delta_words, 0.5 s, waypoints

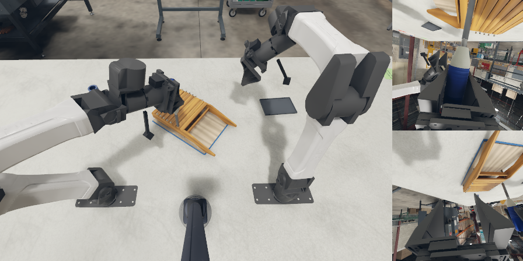R 188 455 541, -63 76 18, -27 1 -96, 70. L -61 428 397, 65 39 66, -71 0 70, 37. Camera 1392, 0 84 55, 100 0 0

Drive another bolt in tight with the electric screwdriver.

R right 0 tipaway 0 L down 1 tipaway 0 close 11
